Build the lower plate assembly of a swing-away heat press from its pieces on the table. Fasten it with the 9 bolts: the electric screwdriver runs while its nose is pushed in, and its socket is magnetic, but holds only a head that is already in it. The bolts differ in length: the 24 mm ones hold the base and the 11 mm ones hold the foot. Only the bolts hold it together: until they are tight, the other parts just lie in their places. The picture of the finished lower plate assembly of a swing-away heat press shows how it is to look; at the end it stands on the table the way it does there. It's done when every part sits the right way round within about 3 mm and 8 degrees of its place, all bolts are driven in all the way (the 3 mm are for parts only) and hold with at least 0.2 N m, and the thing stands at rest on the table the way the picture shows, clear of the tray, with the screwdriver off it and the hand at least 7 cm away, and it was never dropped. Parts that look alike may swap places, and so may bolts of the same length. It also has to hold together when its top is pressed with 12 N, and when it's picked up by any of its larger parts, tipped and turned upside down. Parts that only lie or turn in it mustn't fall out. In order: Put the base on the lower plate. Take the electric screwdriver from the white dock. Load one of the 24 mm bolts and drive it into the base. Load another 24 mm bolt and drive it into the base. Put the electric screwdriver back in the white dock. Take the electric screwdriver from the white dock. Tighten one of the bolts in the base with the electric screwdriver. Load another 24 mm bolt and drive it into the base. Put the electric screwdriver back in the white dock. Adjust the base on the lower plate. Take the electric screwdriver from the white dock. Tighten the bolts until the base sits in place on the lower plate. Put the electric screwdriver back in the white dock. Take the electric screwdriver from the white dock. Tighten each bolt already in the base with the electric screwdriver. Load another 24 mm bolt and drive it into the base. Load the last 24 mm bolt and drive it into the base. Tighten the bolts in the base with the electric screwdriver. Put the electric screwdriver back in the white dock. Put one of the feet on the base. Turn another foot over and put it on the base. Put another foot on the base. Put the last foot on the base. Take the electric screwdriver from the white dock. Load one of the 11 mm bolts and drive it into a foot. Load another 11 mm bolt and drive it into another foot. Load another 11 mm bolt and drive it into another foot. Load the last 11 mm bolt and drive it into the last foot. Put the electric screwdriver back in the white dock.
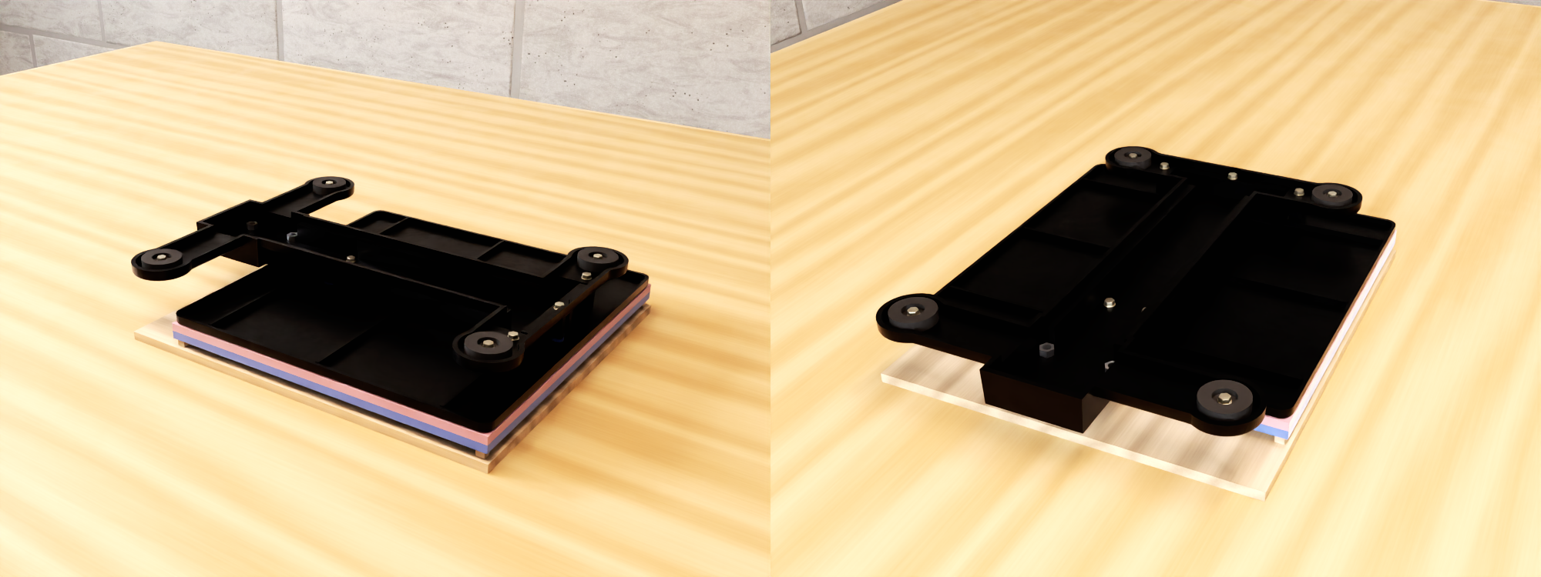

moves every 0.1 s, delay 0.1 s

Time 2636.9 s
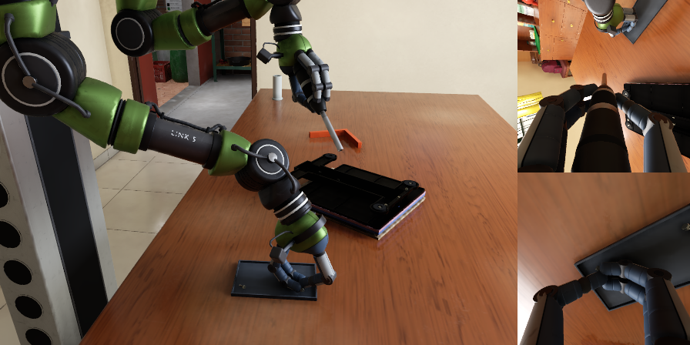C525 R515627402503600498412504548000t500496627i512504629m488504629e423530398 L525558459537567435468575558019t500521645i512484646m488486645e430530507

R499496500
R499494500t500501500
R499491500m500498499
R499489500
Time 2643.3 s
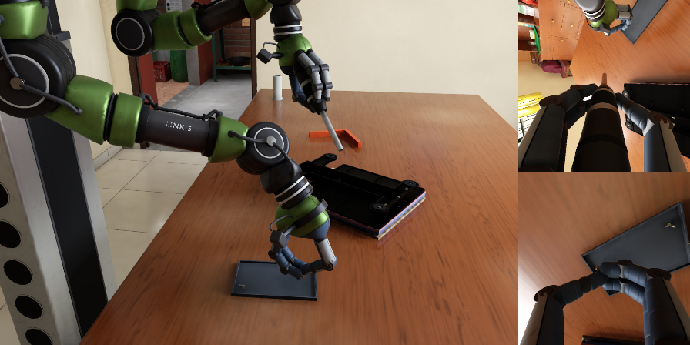C525 R515619402503600500414503551000t500496628i512504630m488504630e419530397 L525558459537567435468575558019t500521645i512484646m488486645e430530507

R502485502514517499500
R504486503519523499500
R505488503523528500500
R505490504526531501500
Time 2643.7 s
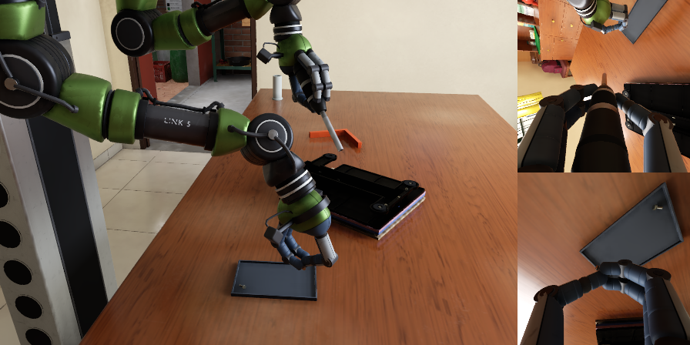C525 R516615403505598517427493568000t500496628i512504630m488504630e419530397 L525558459537567435468575558019t500521645i512484646m488486645e430530507

R506492505527532502500
R506492506527533502500
R506493506527533503500
R505493506528533504500
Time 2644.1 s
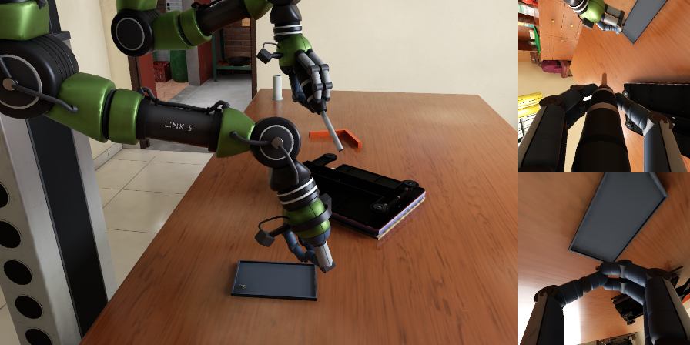C525 R518612406514590541454469583000t500496628i512504630m488504630e420530397 L525558459537567435468575558019t500521645i512484646m488486645e430530507

R505493506528533505500
R506493506528533506500
R506492507528533507500
R506492507528532509500t500502499i500498499
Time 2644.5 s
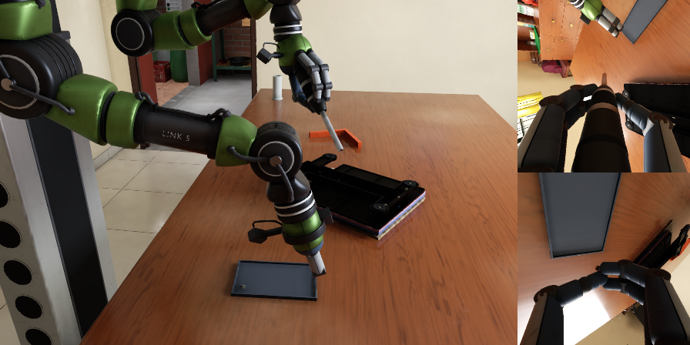C525 R520610408527576559487442580000t500496628i512504630m488504630e421530396 L525558459537567435468575558019t500521645i512484646m488486645e430530507

R505492507528531510500m500497499
R506493507528531511500
R506493508528531512500i500499499m500498499
R506493508528530513500t500501500
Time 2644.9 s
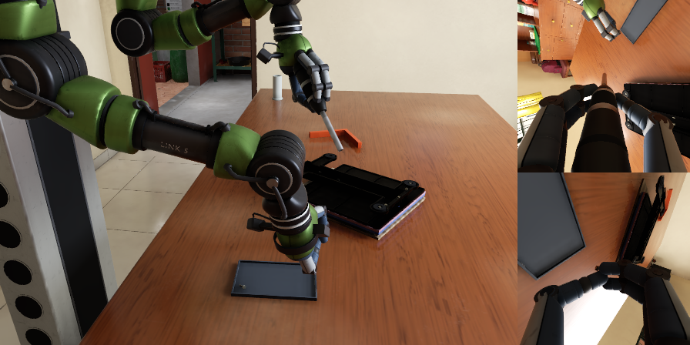C525 R523608411541560568519421558000t500496628i512503630m488504630e423530395 L525558459537567435468575558019t500521645i512484646m488486645e430530507

R505492508529529515500
R505492508529528516500
R506492509529527517500
R506492509529526518500
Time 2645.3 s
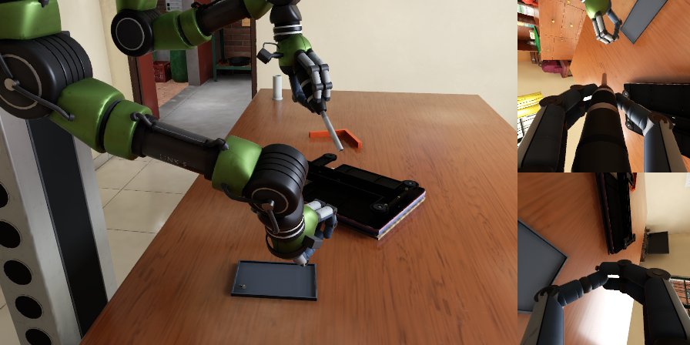C525 R525605414554547570546414522000t500496628i512503630m488504630e425530395 L525558459537567435468575558019t500521645i512484646m488486645e430530507

R507491510529525519500
R507491509530524520500
R507490510530523522500
R507490510530522523500
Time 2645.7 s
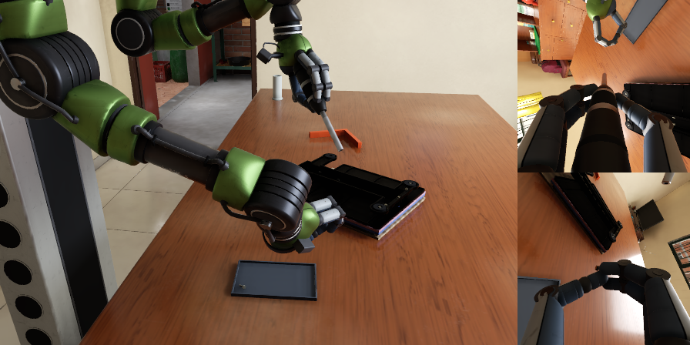C525 R528602416564538567564425482000t500496628i512503630m488504630e428529394 L525558459537567435468575558019t500521645i512484646m488486645e430530507

R507490510530520524500
R508490510530519525500
R508490510530517525500
R508491510531515526500
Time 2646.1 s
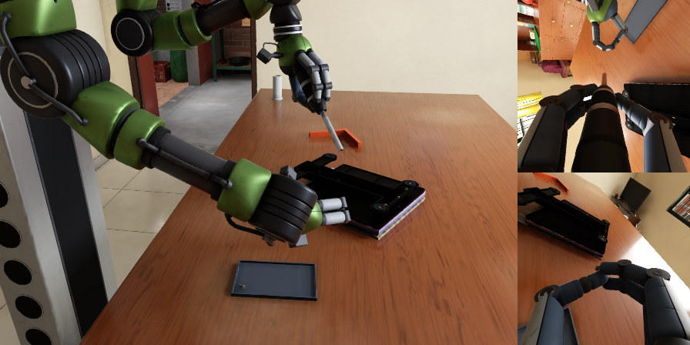C525 R530600420568535564572456447000t500496628i512503630m488504630e433529392 L525558459537567435468575558019t500521645i512484646m488486645e430530507

R508490510530514526500
R507491510528512525500 L497501500
R507490512525510523500 L496504499
R506492514521507519500 L494508497
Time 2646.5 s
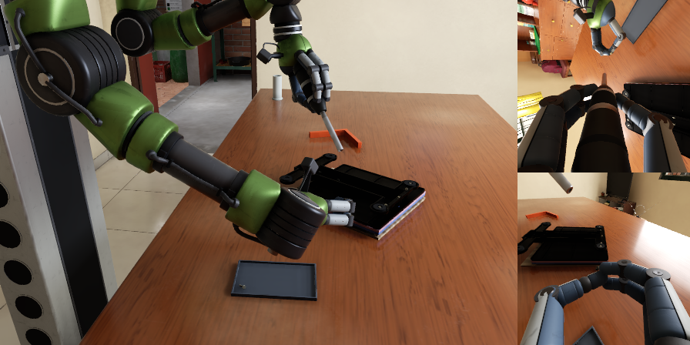C525 R533597422568534564571490430000t500496628i512503630m488504630e437528391 L525558459537567435468575558019t500521645i512484646m488486645e430530507

R506492515516505514500 L493511495
R504494515510503509500 L493514492
R503494514506501505500 L493516490
R502496511 L495517488
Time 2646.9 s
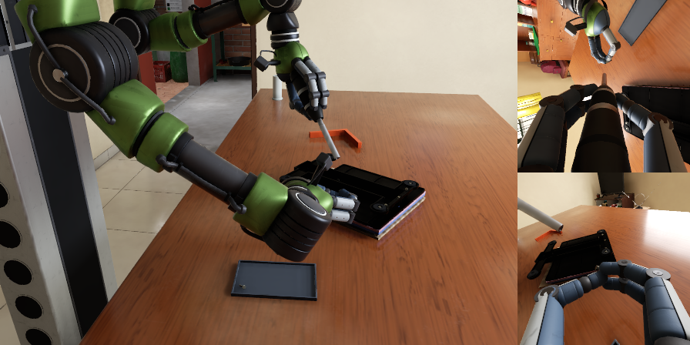C525 R535595427567534566566513426000t500496628i512503630m488504630e442526391 L524562458537567435468575558019t500521645i512484646m488486645e428530508

R501497508 L497516488
R500498505 L498514488
L499511490
L499508493
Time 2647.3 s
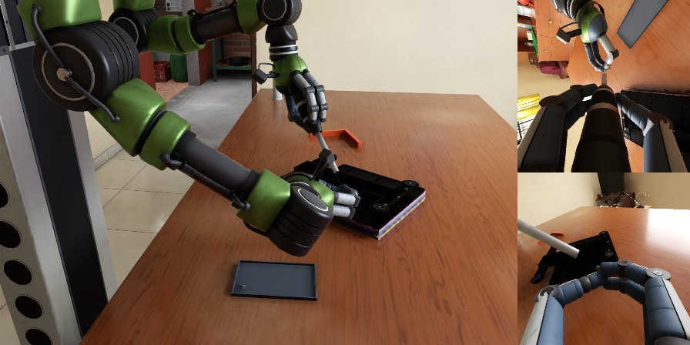C525 R536594429566534567566515427000t500496628i512503630m488504630e442526392 L523568453537567435468575558019t500521645i512484646m488486645e427530508

L499505495
hold
hold
hold
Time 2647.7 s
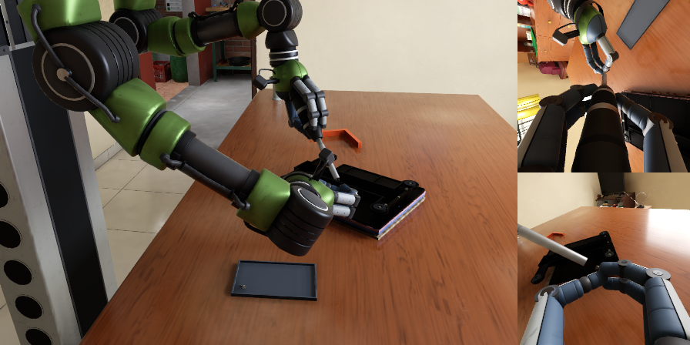C525 R535594430566534567566515427000t500496628i512503630m488504630e442526392 L523569452537567435468575558019t500521645i512484646m488486645e428530508

hold
hold
hold
hold
R499499500500501500500
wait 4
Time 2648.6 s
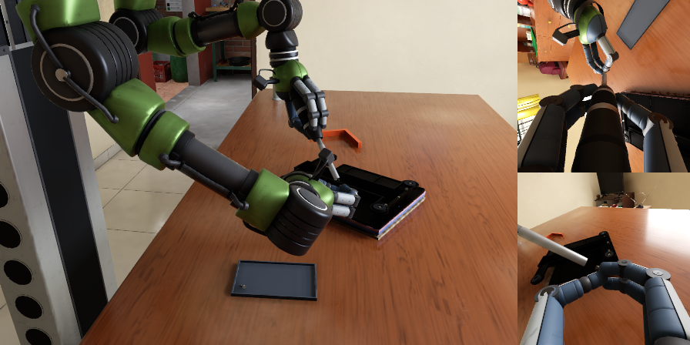C525 R535594429567534566566515426000t500496628i512503630m488504630e442526392 L523569452537567435468575558019t500521645i512484646m488486645e428530508

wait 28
Lm500520491
hold
hold
hold
hold
hold
hold
hold
hold
hold
hold
hold
hold
hold
hold
hold
hold
hold
hold
hold
hold
hold
hold
hold
hold
L499500499
L499502497
L500503496
L501504495
L501504495
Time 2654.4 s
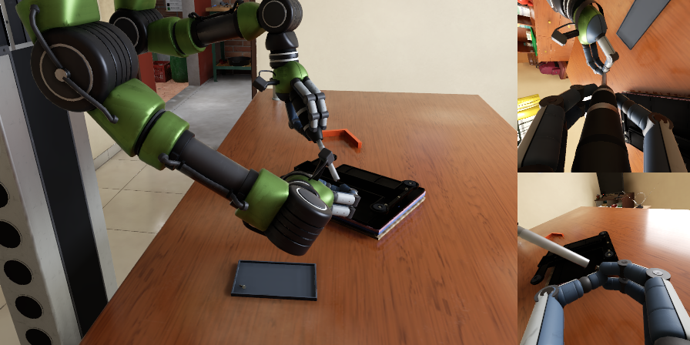C525 R535594429567534566566515426000t500496628i512503630m488504630e442526392 L523570451537567435468575558019t500521645i512484646m488486645e428530508

L501503496
L501502497
L500501498500499500500
L500501498499497502500
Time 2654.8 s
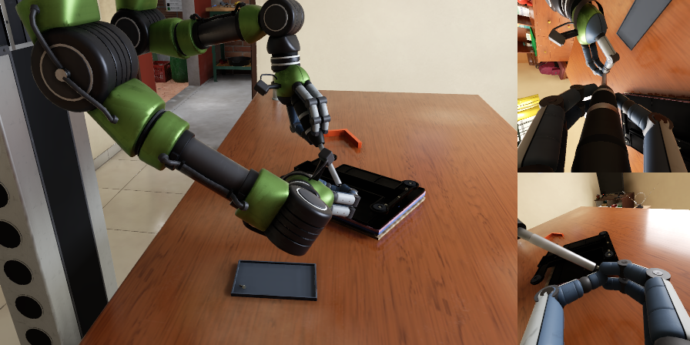C525 R536594429567534566566515426000t500496628i512503630m488504630e442526392 L524571450537567435468575558019t500521645i512484646m488486645e429530508

L499501499497493506500
L499501500492484515500
Rm500498499 L500500500486474525500
L500500500482466533500
